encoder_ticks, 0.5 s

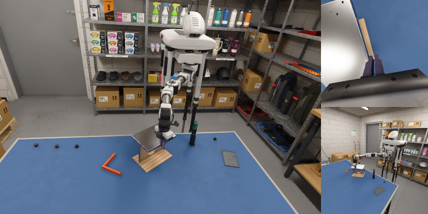R joints 39 91 -89 29 -91 91 -135, 891 -293 948, 0 0 -100, 82 58 0, 6. Torso joints 680. Base. Camera 1723 -452 1700, -86 13 -50, 11 99 7
2492,3079,1038,2382,1018,3086,513,6,680,0,0,2048

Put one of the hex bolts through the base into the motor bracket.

2495,3101,1052,2386,1031,3099,537,0,680,0,0,2048
